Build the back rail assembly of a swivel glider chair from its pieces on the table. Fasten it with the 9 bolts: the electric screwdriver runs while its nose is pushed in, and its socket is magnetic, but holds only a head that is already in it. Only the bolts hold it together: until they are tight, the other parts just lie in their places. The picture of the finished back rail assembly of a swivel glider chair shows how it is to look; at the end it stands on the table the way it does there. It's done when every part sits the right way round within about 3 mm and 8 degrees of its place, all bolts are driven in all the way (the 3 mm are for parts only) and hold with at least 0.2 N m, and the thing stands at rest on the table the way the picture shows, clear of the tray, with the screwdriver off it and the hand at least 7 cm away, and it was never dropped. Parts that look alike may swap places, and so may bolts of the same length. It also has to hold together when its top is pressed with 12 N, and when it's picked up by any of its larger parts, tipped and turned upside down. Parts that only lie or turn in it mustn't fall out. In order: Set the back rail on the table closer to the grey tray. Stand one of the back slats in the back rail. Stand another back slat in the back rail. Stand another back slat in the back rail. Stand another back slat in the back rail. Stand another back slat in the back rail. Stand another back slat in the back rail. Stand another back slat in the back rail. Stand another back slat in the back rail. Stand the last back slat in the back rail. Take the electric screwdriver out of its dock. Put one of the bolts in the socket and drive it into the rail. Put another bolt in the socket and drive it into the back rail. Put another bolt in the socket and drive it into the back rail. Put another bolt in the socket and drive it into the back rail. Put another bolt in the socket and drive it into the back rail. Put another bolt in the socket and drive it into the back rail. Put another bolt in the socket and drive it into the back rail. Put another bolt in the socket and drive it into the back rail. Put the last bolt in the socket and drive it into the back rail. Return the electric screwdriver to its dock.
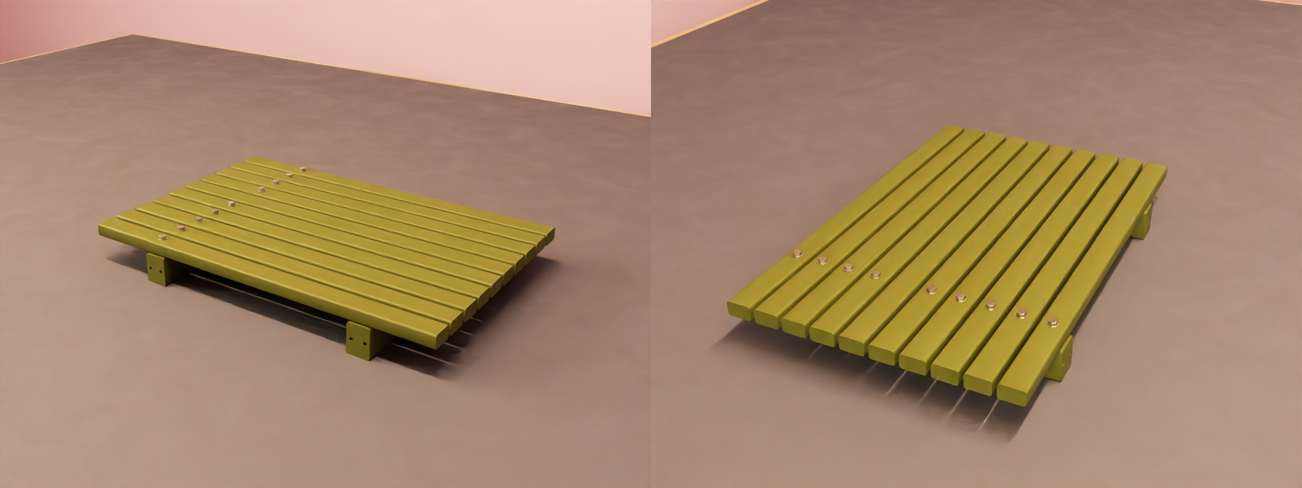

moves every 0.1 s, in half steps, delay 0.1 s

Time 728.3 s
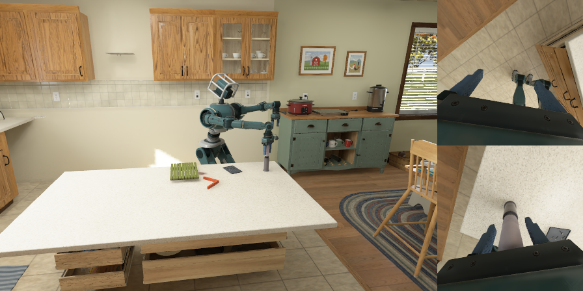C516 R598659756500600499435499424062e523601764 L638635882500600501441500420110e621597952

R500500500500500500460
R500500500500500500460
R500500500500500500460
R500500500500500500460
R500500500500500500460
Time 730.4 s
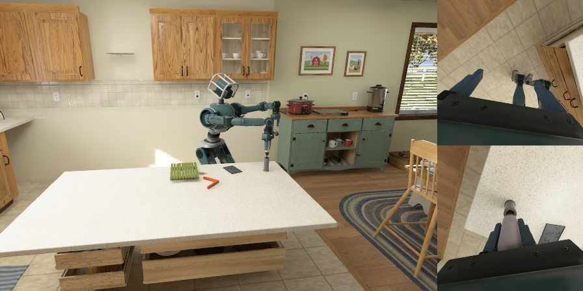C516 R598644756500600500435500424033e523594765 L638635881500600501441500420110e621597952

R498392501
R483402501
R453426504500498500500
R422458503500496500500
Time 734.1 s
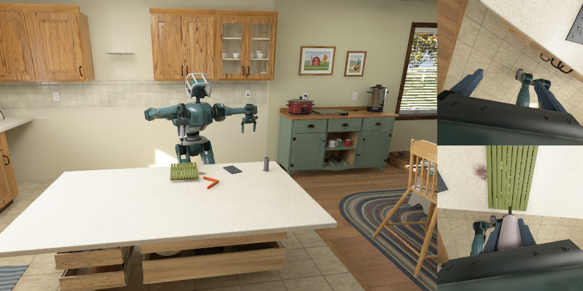C516 R426625764499600499409499459033e361590796 L566635830500600501409500458110e585597900

B516467446
B517466442
B517466442
B516468446
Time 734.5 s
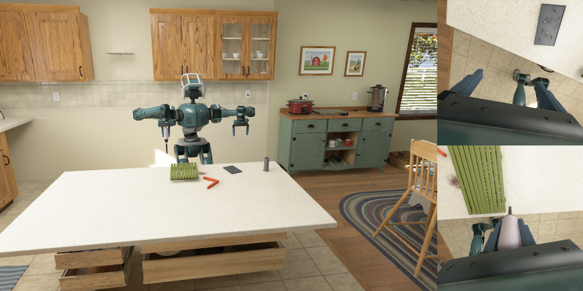C516 R394626757500600500403499474033e335590800 L543635799500600501404500473110e574597865

B514472452
B511478462
B508486474
B504493488
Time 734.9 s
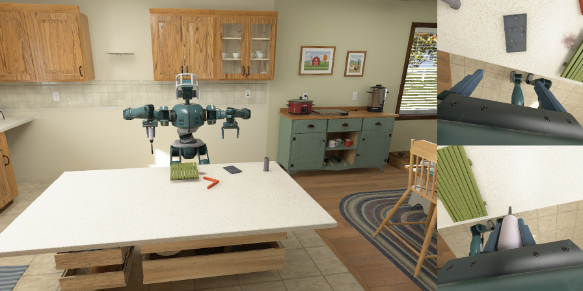C516 R371626756500600500401500486033e318590805 L524635780501600501401501485110e562597842

hold
hold
hold
hold
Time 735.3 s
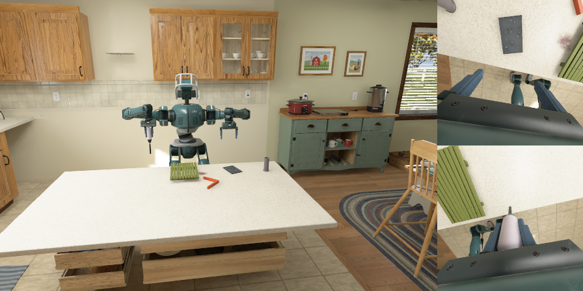C516 R371626757499600500401499486033e317590806 L524635780500600501401500485110e562597842

hold
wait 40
L500500500500500500460
R512496503 L500510496500496500460
R528494505500498500500 L502524490500488500460
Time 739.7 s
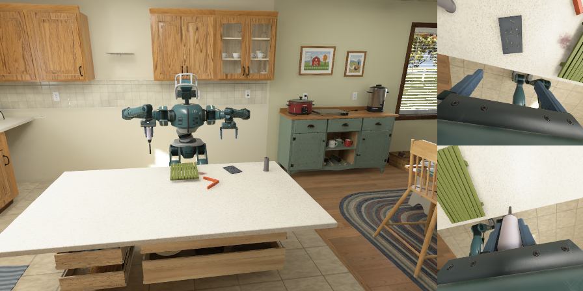C516 R371626757499600500401499486033e318590805 L524635780500600501401500485104e562597841

R556494507500496500500 L502546481500478500460
R579492510500494500500 L501568473500468500460
R597490511500494500500 L503586468500460500460
R605488509500494500500 L507596466498456501460
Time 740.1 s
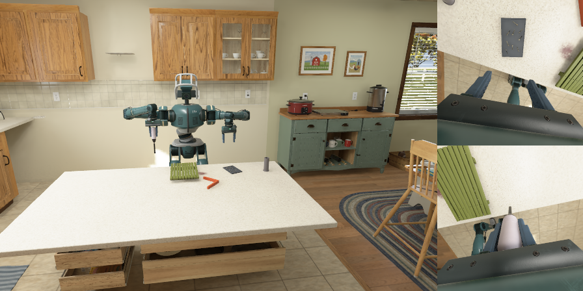C516 R384624758499600500401499483033e326588798 L524647775500600501406501467068e561601838

R608486510500494500500e571474452 L505600463498454501460
R608486510499494498500 L502600462500454500460
R607488513499492498500 L501594464499456498466
R608490514499492498500 L501588469497458499500
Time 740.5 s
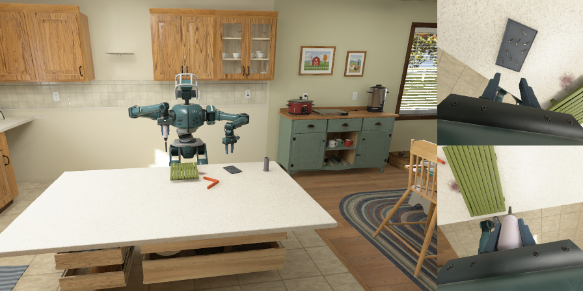C516 R407622760499600500402499479033e342583788 L525668767500600502422501438032e558609833

R607490513500494500500e589478468 L500576476498466501500e486522478
R608488510500494500500 L499568483498478501500
R604488507499492498500 L498550490498490501500
R600488507499492498500 L498532496
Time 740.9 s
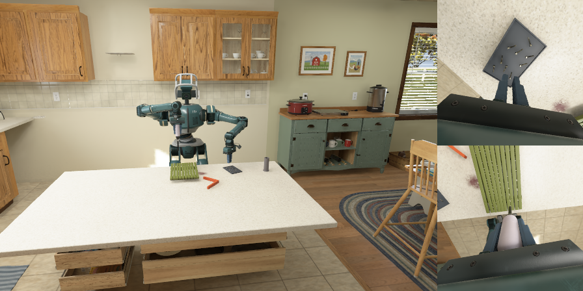C516 R430620763499600500404499474033e361579782 L525684763500600501437501423011e555613829

R587490508 L499514498
R576492512500496500500
R555494510499496498500 L500500500
R538494507
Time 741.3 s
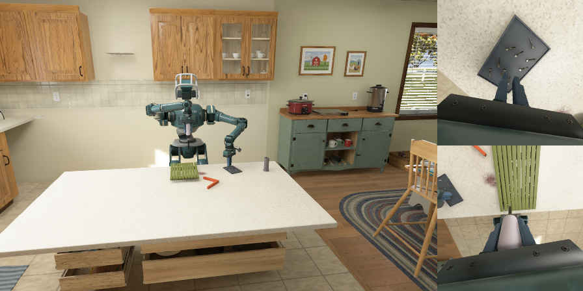C516 R448619765499600500405499470033e377578781 L525687762500600500437500422011e555614829

R519496502
L500500500
hold
hold
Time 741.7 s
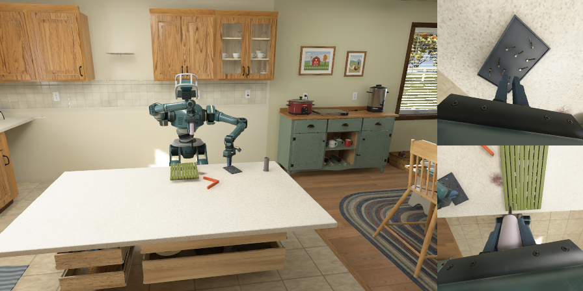C516 R452618765500600499405500469033e379578781 L525687762500600500437500422011e555614829

hold
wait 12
L496504502
L494512505500502500500
L490520507500504500500
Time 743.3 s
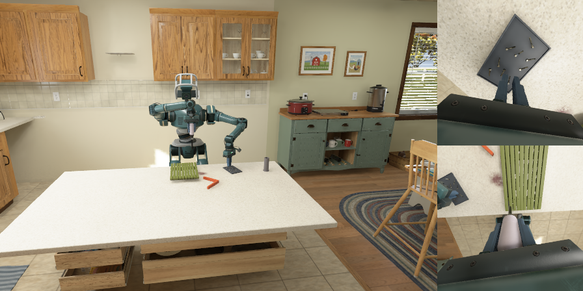C516 R451618765500600499405500469033e379578781 L524688763500600500436500423011e555615829

L488524508500506500500
L491520504
L496514502
L498508501
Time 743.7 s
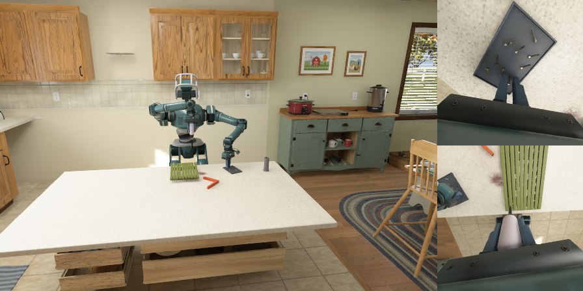C516 R451618765500600499405500469033e379578781 L522692764500600500434500425011e554616828

hold
L500500500
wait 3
L500500500
L499502498
L499504498
L500506500
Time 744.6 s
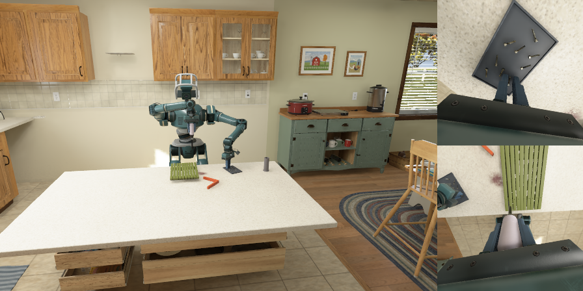C516 R451618765500600499405500469033e379578781 L522692763500600500434500424011e554617828

hold
L500504500
L500504500
L498506501
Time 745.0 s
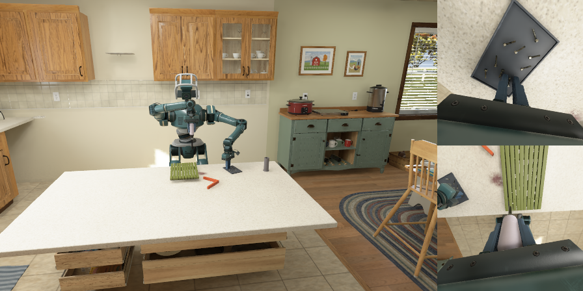C516 R451618765500600499405500469033e379578781 L522694763500600500434500424011e554617828

L497506499
L500500500
hold
hold
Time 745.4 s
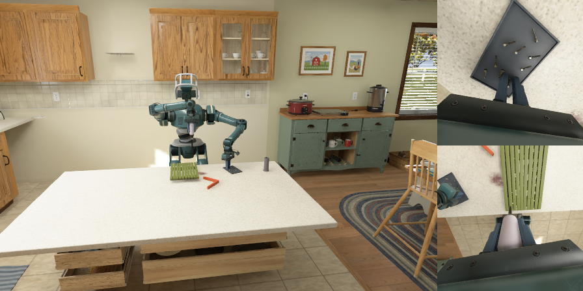C516 R451618765500600499405500469033e379578781 L522694763500600500434500424011e554617828

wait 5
L497500499500500500489
hold
hold
hold
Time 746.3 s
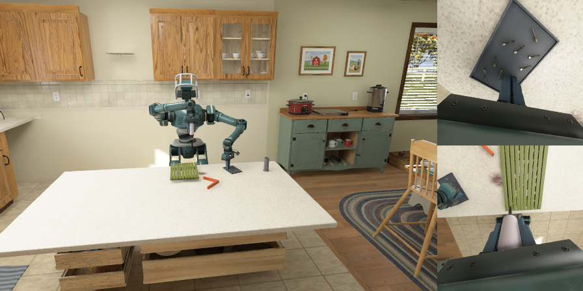C516 R451618765500600499405500469033e379578781 L522694763500600500434500424002e554617828

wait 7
L501496502
L501486502
L496472502498498501500
L483462501497492508500
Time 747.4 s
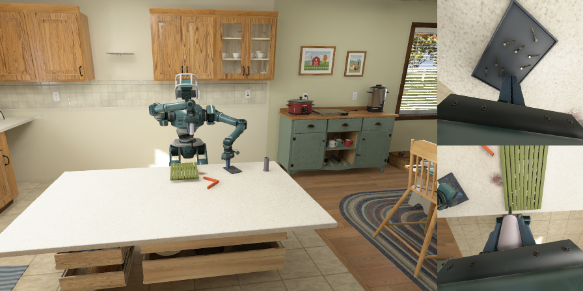C516 R451618765500600500405500469033e379578781 L521690764499600500435499424002e554616828

L463458501494484520500
L436464500489470538500
L415472502488460550500
L406474506489458558500
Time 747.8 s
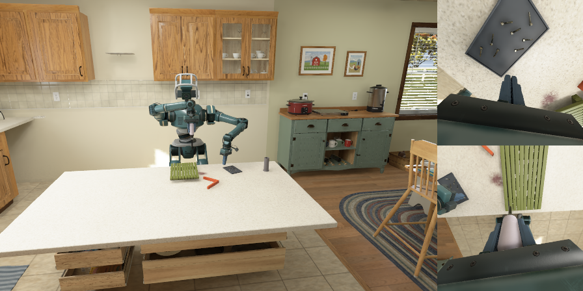C516 R451618765500600500405500469033e379578781 L509683764477597491454481414002e557616834

L403472505493460561500
L401470506497460565500
L401470506499462566500
L401468506504464566500
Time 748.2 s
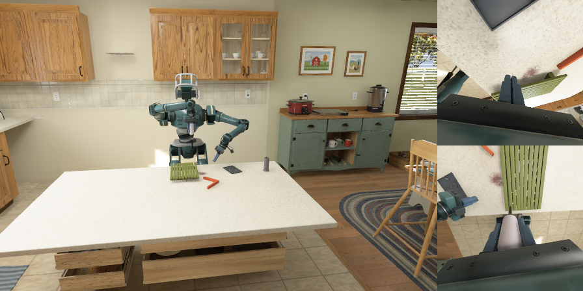C516 R451618765500600500405500469033e379578781 L486676765438574474498466406002e560621841

L402464507507468569500e499530516
L401460510510474570500
L408462511512478569500
L413464511514482568500
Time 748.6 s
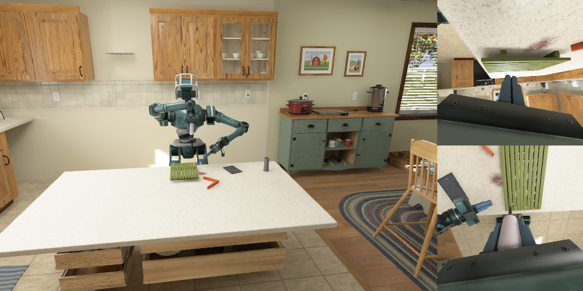C516 R451618765500600499405500469033e379578781 L466668767415539465530482406002e559629844

L423468509514486564500
L433476502512490550500
L444484497509494533500
L459494492504498518500
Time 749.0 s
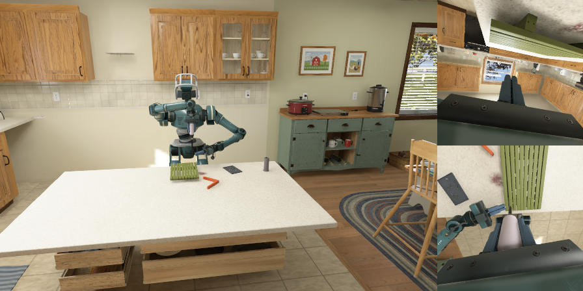C516 R451618765500600499405500469033e379578781 L453663767409513462539500408002e552644845

L474500492
L488502497
hold
hold
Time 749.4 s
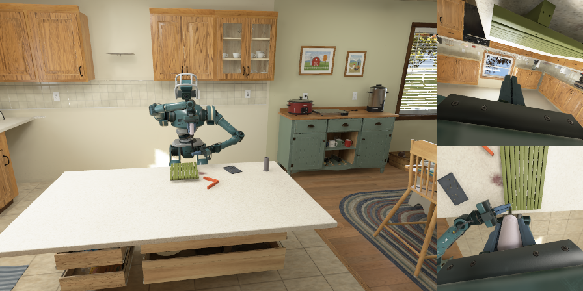C516 R451618765500600499405500469033e379578781 L450664766408512462539501408002e549647844

hold
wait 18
R499508503
R497520508
R495530509
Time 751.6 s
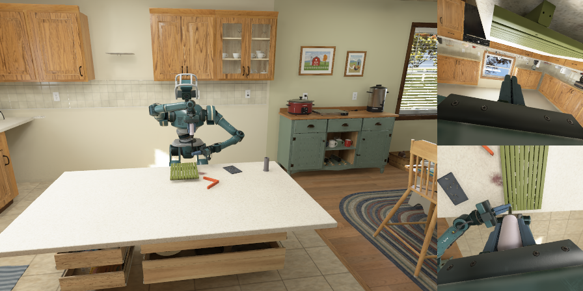C516 R451621766500600499405500469033e378579780 L450664766408512462539501408002e549646844

R494530507
R497524503
R500516500
R500512500
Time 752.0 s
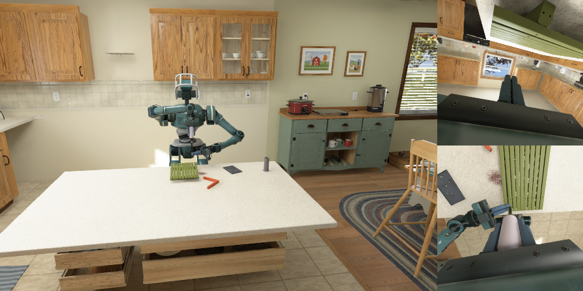C516 R451626767500600499405500469033e377582779 L450664766408512462539501408002e549646844

R498512501
R498512501 L499496498498500501500
R500512500 L499494498
R500512500
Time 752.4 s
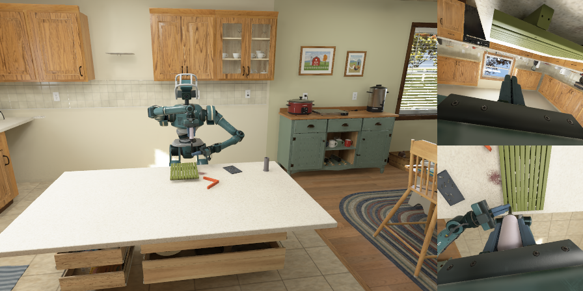C516 R451627767501600499405500469033e376582779 L450665766409513462539500408002e549646844

L500492500
hold
hold
R500502500
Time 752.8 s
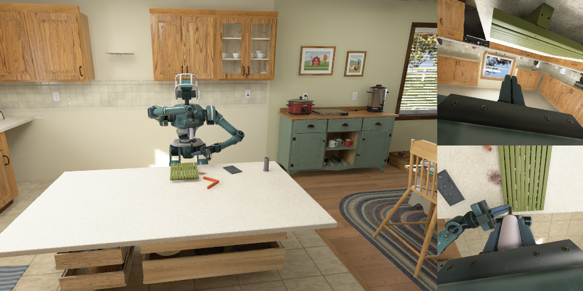C516 R451628767500600499405500469033e376583779 L450664766409513462539500408002e549646844

R500500500
R500498500
R500498500
hold
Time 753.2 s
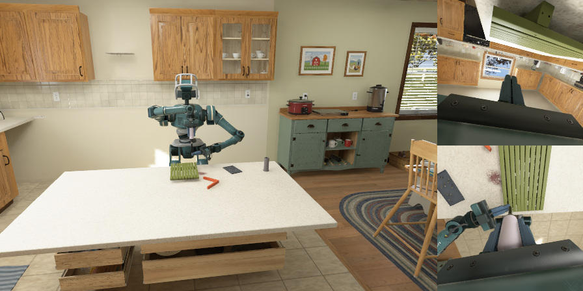C516 R451627767500600499405500469033e377582779 L450664766409512462539500408001e549646844

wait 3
R500500500
hold
R500498500
R498494501
hold
hold
